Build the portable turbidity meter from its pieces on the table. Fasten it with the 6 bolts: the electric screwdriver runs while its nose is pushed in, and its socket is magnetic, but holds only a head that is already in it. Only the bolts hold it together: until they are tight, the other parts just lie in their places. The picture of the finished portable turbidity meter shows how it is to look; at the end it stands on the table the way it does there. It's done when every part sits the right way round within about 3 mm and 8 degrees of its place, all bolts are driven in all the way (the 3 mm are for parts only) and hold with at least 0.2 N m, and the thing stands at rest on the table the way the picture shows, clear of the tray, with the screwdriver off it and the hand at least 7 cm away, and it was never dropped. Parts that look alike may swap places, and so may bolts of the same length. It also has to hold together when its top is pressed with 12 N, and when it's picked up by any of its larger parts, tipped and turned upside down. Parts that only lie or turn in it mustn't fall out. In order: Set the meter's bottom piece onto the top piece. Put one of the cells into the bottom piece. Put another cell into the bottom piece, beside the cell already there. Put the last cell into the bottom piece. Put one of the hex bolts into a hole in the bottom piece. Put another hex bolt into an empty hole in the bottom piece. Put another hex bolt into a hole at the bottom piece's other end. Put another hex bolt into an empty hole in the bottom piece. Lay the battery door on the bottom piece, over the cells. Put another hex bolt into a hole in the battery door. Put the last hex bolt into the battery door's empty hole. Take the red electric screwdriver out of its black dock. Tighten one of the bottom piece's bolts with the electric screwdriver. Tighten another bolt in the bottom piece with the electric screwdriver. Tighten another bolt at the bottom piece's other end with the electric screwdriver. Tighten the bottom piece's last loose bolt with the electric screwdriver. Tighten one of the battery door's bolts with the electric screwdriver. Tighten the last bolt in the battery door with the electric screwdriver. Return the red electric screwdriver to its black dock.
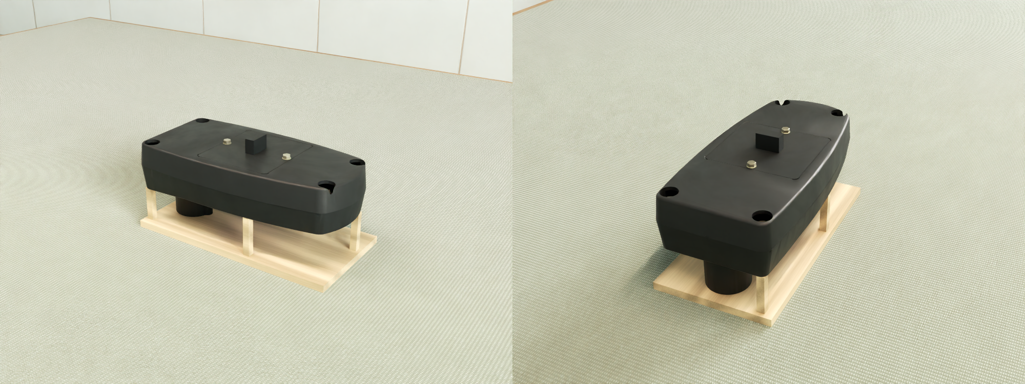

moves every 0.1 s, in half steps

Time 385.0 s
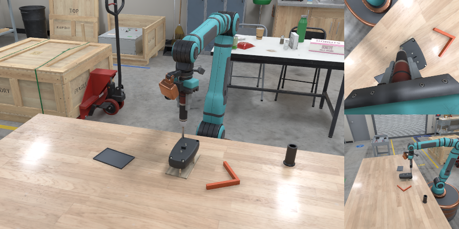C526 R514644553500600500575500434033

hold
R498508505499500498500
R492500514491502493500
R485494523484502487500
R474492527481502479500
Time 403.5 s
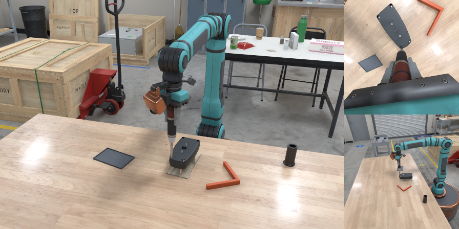C526 R502641516500600499574500433033

R500500506
hold
R501500508
hold
R500498506
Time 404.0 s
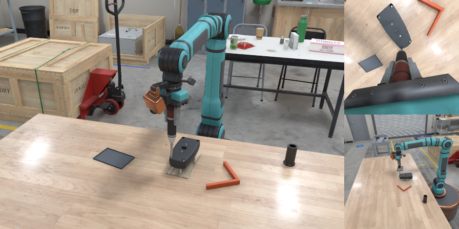C526 R502642517500600499574499433033

R501492504
R501490502
R502490499
R501492497
R501496497
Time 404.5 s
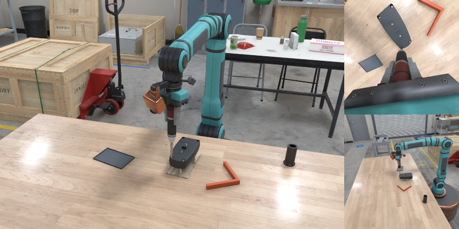C526 R502641516500600499574500433033

R502498499
hold
R501500502
R501502502
R501504502
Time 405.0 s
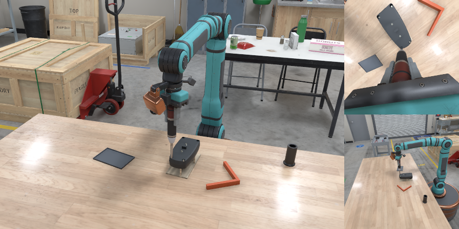C526 R502642516500600500574500433033

R501504502
R503506501
R501508502
R501510502
hold
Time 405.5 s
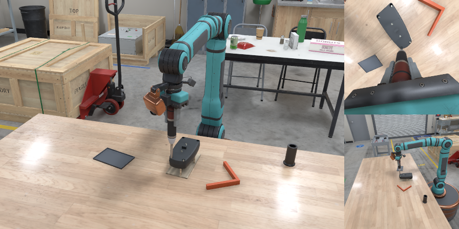C526 R502643516500600499574500433033

R501508502
hold
hold
R502508499
hold
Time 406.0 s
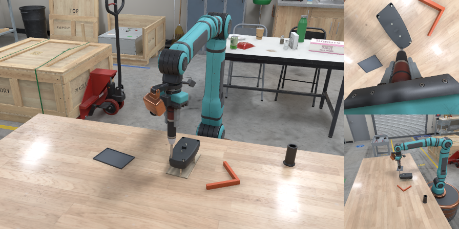C526 R502643516500600499574500433033

hold
R501508502
R501510502
hold
hold
